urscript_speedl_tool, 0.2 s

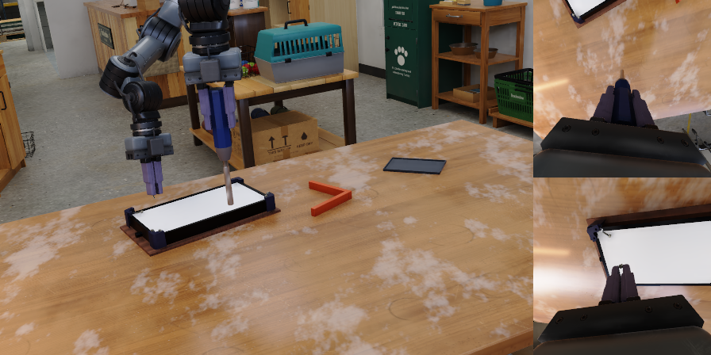R -301 484 1300, 1 97 -24, 80 13 58, 6. L -109 277 1058, 0 100 -1, 100 0 -4, 30. Base. Camera 583, -3 35 94, 100 10 0

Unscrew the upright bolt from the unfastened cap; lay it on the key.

speedl(in_tool([-0.036, 0.037, 0.000, 0.13, -0.52, 0.48]), a=5) # right
rq_move(241) # right
speedl(in_tool([0.000, 0.000, 0.000, 0.00, 0.00, 0.00]), a=5) # left
rq_move(255) # left
set_base([0.000, 0.000, 0.00])
